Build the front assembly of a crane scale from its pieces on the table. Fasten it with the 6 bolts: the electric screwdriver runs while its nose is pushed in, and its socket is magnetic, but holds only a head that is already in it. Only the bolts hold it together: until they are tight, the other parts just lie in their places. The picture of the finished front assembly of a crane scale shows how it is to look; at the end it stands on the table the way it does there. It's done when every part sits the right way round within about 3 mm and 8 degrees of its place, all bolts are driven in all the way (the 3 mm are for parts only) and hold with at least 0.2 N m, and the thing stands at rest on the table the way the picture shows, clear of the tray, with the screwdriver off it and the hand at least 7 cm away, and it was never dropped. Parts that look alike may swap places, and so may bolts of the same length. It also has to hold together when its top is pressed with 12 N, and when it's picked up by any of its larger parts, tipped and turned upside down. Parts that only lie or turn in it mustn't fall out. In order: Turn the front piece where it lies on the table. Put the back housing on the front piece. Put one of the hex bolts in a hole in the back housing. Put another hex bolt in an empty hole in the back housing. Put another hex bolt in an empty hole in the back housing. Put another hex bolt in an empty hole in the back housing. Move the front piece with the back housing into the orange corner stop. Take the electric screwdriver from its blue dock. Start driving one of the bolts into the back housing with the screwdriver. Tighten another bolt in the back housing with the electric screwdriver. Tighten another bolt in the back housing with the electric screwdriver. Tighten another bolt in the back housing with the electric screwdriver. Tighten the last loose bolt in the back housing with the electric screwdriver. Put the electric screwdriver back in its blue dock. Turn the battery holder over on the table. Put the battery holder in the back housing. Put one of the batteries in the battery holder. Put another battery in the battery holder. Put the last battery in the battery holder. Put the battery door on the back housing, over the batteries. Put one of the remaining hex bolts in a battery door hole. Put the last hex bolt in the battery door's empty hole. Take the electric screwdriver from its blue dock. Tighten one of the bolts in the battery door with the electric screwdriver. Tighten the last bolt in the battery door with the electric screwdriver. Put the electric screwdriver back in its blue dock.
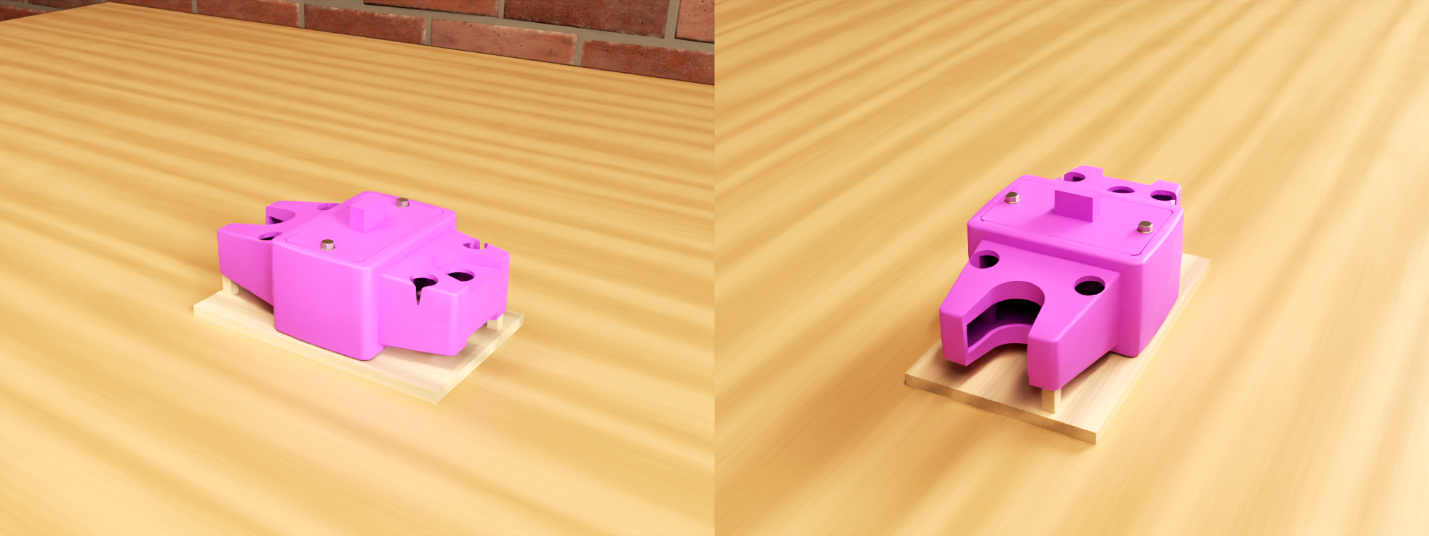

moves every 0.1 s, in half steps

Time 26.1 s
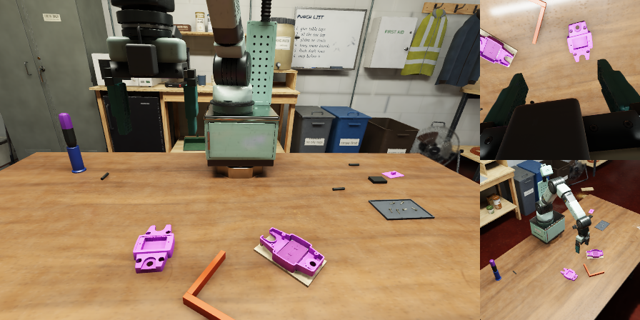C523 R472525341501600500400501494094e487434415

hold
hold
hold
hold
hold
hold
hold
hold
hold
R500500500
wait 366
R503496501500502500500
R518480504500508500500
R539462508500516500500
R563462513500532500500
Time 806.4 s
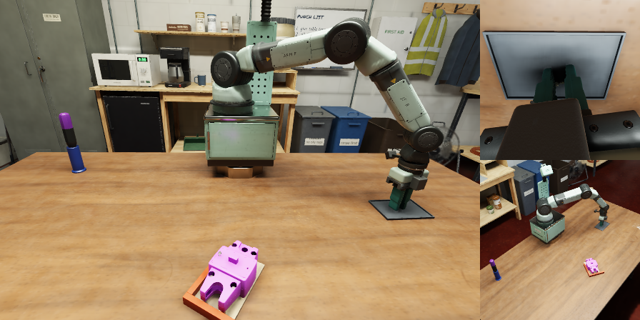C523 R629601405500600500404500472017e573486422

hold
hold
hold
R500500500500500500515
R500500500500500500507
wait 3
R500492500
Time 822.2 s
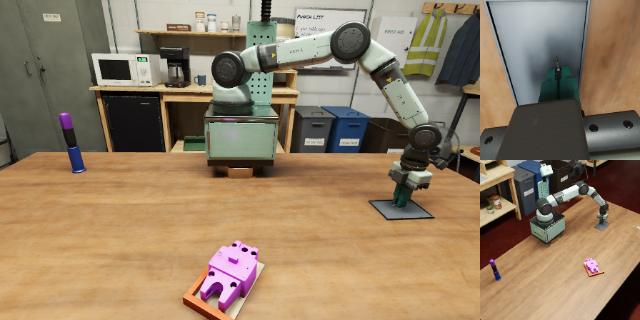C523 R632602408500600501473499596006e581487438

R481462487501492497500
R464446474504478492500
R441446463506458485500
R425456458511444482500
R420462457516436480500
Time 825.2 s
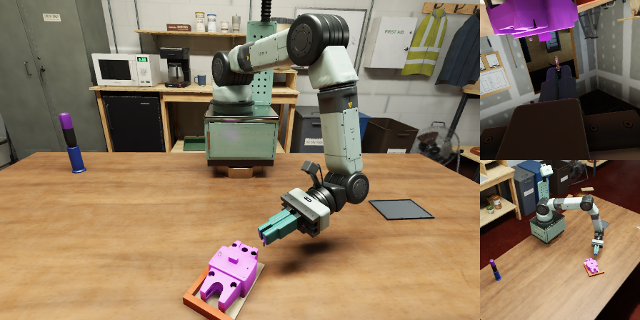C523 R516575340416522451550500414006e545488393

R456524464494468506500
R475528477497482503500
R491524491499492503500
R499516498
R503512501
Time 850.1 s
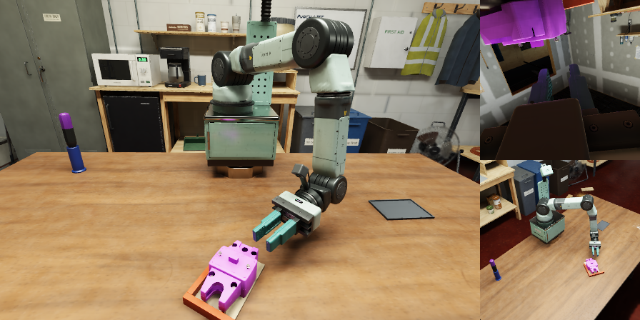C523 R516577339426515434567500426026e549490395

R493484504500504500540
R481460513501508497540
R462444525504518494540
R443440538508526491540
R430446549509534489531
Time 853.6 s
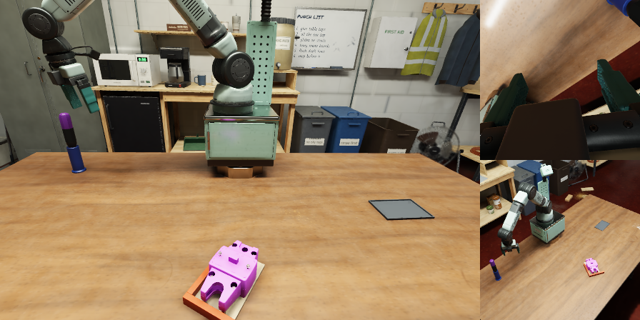C523 R382538437511598516418500557094e444437443

R416498551485540511500
R413500555487540513500
R412504553489538512500
R413508550489534512500
R417514549491532511500
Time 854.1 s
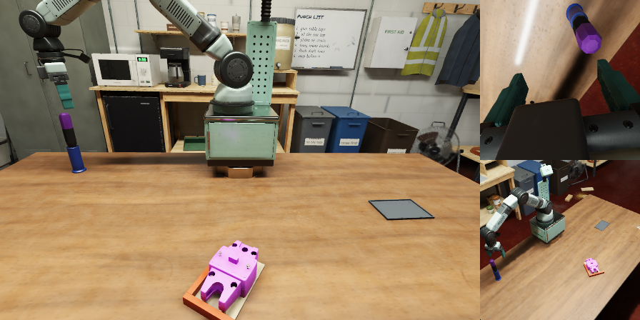C523 R359539450504600502442501582094e432446452

R433522539495524510500
R455532528496516508500
R474526517497510505500
R489512506
hold
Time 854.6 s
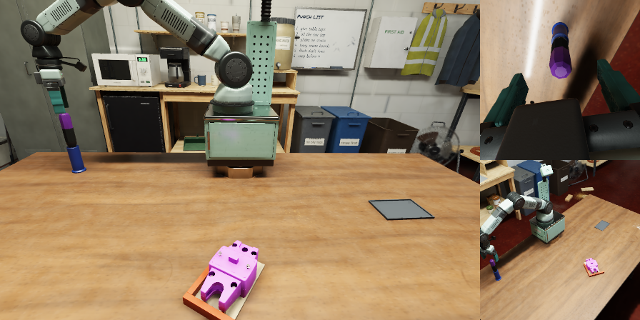C523 R350544456500600499452501588094e425453455

hold
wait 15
R500502500500500500472
R500514500
R501528502
R501536502
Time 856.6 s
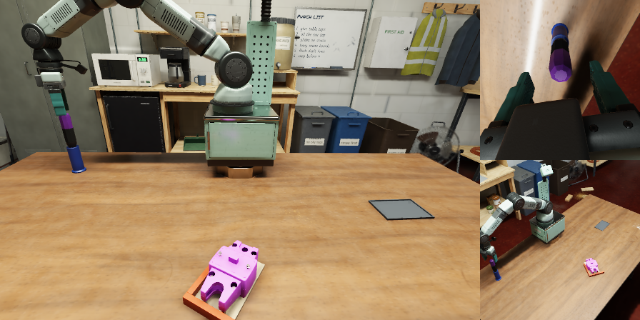C523 R350547456500600499452501588068e424454455

R500536500500500500476
R502544499
R504552501
R503558501
R500560500
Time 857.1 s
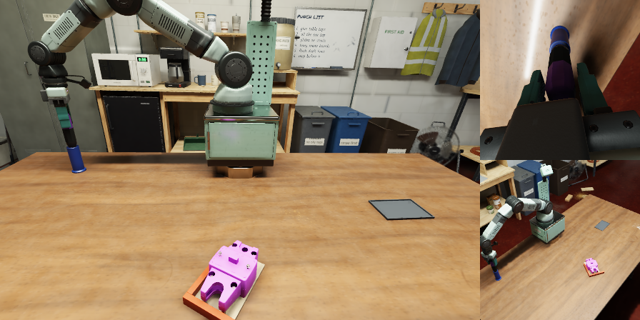C523 R350559456500600499452501588044e421459455

R498544501
R500526500
R500512500
hold
hold
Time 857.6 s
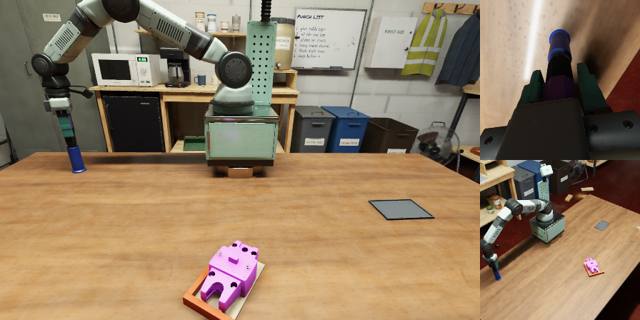C523 R350566456500600499452501588044e419463455

R500500500500500500460
R500500500500500500460
R500500500500500500460
R500500500500500500468
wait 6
R500496500
R498486501
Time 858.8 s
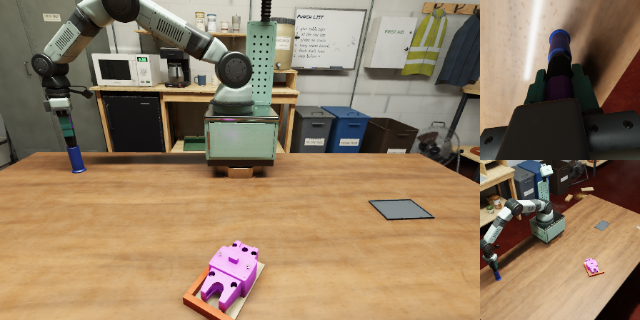C523 R350566456500600499452501588032e419463455

R499470503
R498448501
R500428500
R498414501
R499416503
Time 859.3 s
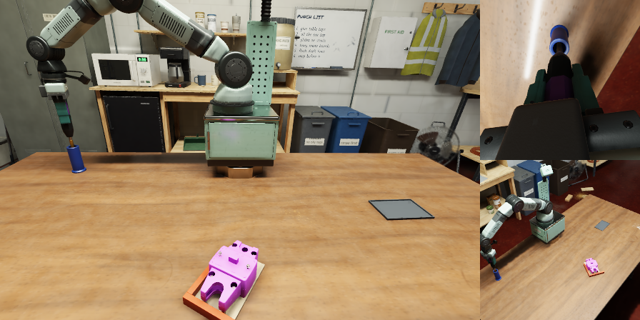C523 R350552456500600499452501588032e423456455

R498416501
R501420496
R510438486
R521456476
R536472463
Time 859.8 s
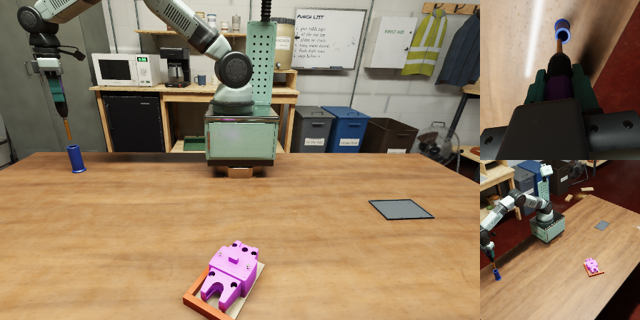C523 R352535454500600499452501588032e429448455

R539478459
R525488475
R509494491
hold
R500498500
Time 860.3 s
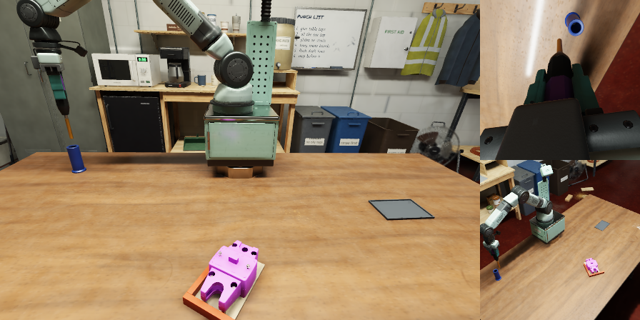C523 R358532448500600499452501588032e434443452

hold
hold
hold
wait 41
R511494490500498500500
R532490475500494500500
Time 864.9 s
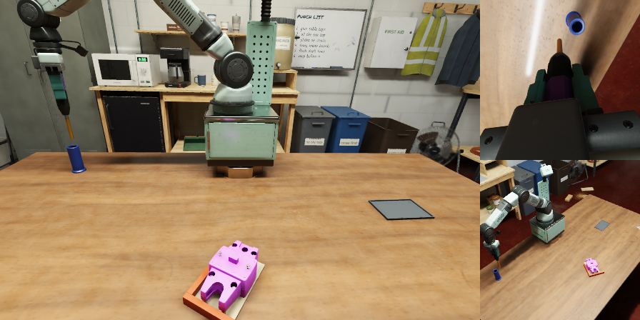C523 R360532447500600499451501587032e435443452

R555488456500490500500
R571490447500488500500
R578494438500484500500
R578498438500482500500
R580498437500480500500
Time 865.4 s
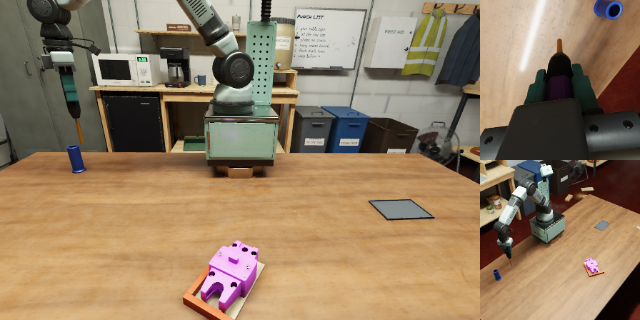C523 R379531432500600499439500579032e448433448

R580496437499478498500
R580496437499476498500
R581496439500476500500
R581498439500476500500
R580500437500476500500
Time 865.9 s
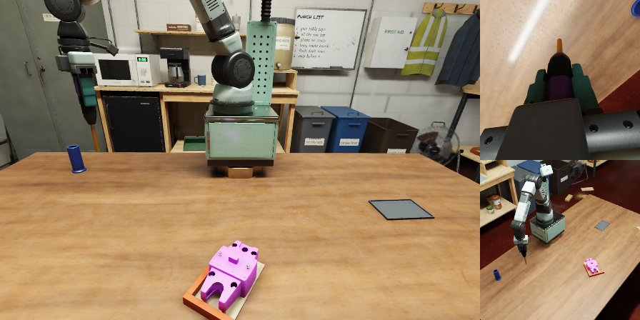C523 R398530417500600499425500566032e461427445

R578502436502474499500
R577504434500472500500
R577502434499474498500
R583500432499472498500
R585498433500472500500
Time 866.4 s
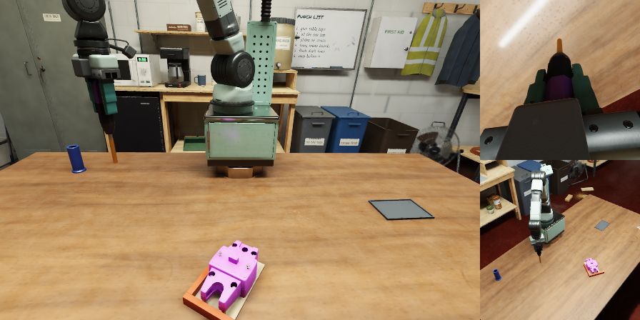C523 R422531398500600500410500543032e470424442

R584500436500472500500
R586504435499472498500
R582506437499472498500
R581506435500472500500
R579506433500472500500
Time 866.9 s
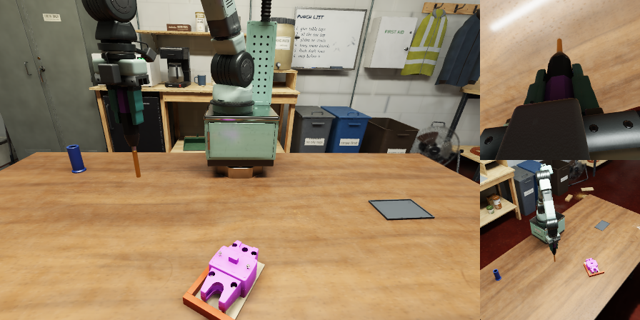C523 R444533381500600500402500519032e476424437

R579506433500474500500
R581504435500474500500
R578506438500474500500
R578510436499474498500
R578514436499476498500
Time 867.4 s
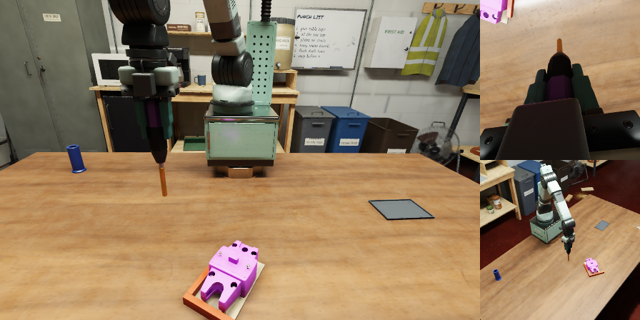C523 R465536364501600500400501495032e481427428

R581514439498476501500
R583514439498476501500
R578516442500478500500
R576520443500480500500
R578524444500482500500
